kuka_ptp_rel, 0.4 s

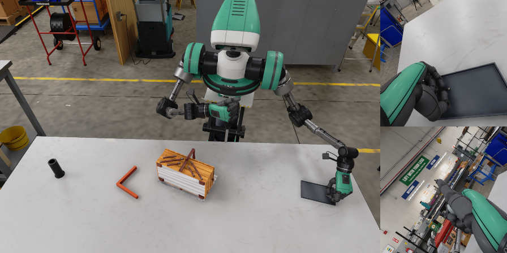R joints 56 19 -33 103 120 -45 40, 442 89 431, -62 75 21, 78 61 13, 0, tips 68 94 79, 22 33 67, 5 30 59, -11 28 54, -27 34 66. L joints 17 36 29 81 48 -72 -12, 500 547 5, 4 -20 -98, -97 -24 1, 0, tips 17 -36 106, 19 -58 108, 6 -43 74, -10 -40 66, -21 -39 60. Torso joints 204. Base. Camera 1273 101 1053, -70 -19 -69, -26 97 -1

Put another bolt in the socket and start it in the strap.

R: PTP_REL {A1 0.08, A2 -0.08, A3 -0.06, A4 -0.14, A5 -0.03, A6 -0.01, A7 -0.01}
L: PTP_REL {A1 0.32, A2 -0.10, A3 -0.50, A4 -1.62, A5 0.74, A6 0.72, A7 -1.96}
L: GRIP(0.8)
